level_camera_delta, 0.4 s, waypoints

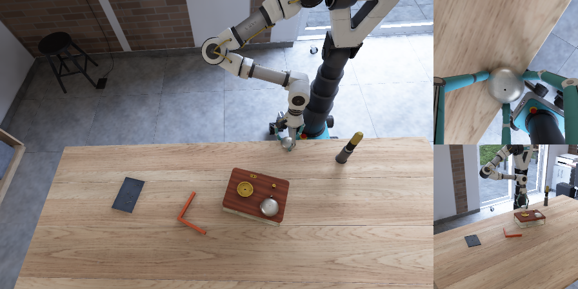R 244 1043 593, 0 99 -14, 2 14 99, 67, tips 0 -41 199, 34 20 199, -33 21 199. Base. Camera 1808, -8 86 50, 100 9 0

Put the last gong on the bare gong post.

R500497500501500500484t500506500i493495499m506495499 B500500500
